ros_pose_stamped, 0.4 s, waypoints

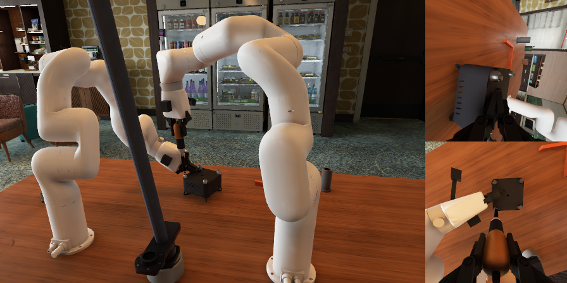R 391 76 281, 4 -7 -100, -41 -91 4, 34. L 449 51 99, -3 -89 -46, -2 -46 89, 4. Camera -569 -264 582, 92 20 -33, 21 -98 -2
right_pose: {position: {x: 0.3909, y: 0.0757, z: 0.2811}, orientation: {x: 0.977, y: -0.209, z: 0.028, w: 0.028}}
right_gripper: {position: 0.0338}
left_pose: {position: {x: 0.4494, y: 0.0509, z: 0.0986}, orientation: {x: 0.855, y: -0.017, z: -0.010, w: 0.518}}
left_gripper: {position: 0.0038}

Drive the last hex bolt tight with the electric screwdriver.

right_pose: {position: {x: 0.3918, y: 0.0748, z: 0.2757}, orientation: {x: 0.977, y: -0.209, z: 0.028, w: 0.029}}
right_gripper: {position: 0.0000}
left_pose: {position: {x: 0.4479, y: 0.0511, z: 0.0947}, orientation: {x: 0.857, y: -0.016, z: -0.011, w: 0.515}}
left_gripper: {position: 0.0056}
